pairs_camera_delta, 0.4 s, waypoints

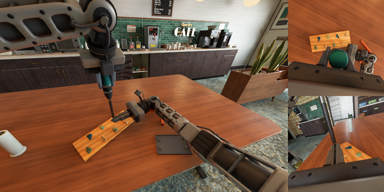R -128 104 455, -86 33 -39, -50 -44 75, 2. L -137 -45 365, -21 61 77, 86 -25 44, 32. Base. Head -10 31. Camera 430, 0 -86 -51

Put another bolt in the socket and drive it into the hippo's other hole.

R: position x=+1 y=-11 z=-6 rotation rx=+0.0 ry=+0.0 rz=+0.1 grip=+2 | L: position x=+0 y=-1 z=-1 grip=-10 | base forward=+0 left=+0 turn_left=+0.0
